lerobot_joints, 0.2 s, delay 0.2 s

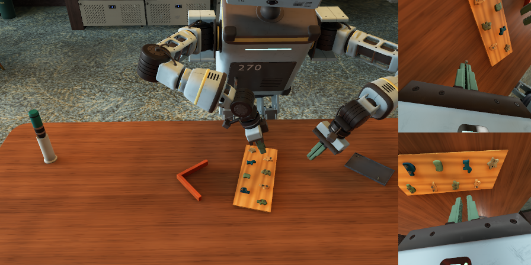R joints 129 32 -111 110 -81 50 -13, 463 -43 104, 1 40 -92, -100 7 2, 12. L joints 118 49 -104 110 -79 52 1, 469 136 70, -2 -47 -88, -79 -53 31, 2. Torso joints 375. Base. Camera 1353 -278 893, -78 1 -63, 2 100 0
{"right_j1.pos": 128.8, "right_j2.pos": 32.1, "right_j3.pos": -110.5, "right_j4.pos": 110.4, "right_j5.pos": -81.0, "right_j6.pos": 50.0, "right_j7.pos": -12.7, "right_grip.pos": 11, "left_j1.pos": 117.8, "left_j2.pos": 48.8, "left_j3.pos": -104.5, "left_j4.pos": 110.2, "left_j5.pos": -78.6, "left_j6.pos": 52.3, "left_j7.pos": 1.3, "left_grip.pos": 2, "t1.pos": 375.2, "forward.pos": 0.0, "left.pos": 0.0, "turn_left.pos": 0.0}

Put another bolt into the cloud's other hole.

{"right_j1.pos": 125.8, "right_j2.pos": 37.1, "right_j3.pos": -107.6, "right_j4.pos": 109.5, "right_j5.pos": -77.0, "right_j6.pos": 47.9, "right_j7.pos": -23.0, "right_grip.pos": 11, "left_j1.pos": 112.9, "left_j2.pos": 44.5, "left_j3.pos": -100.2, "left_j4.pos": 108.4, "left_j5.pos": -78.2, "left_j6.pos": 45.9, "left_j7.pos": -21.5, "left_grip.pos": 0, "t1.pos": 376.9, "forward.pos": 0.0, "left.pos": 0.0, "turn_left.pos": 0.0}
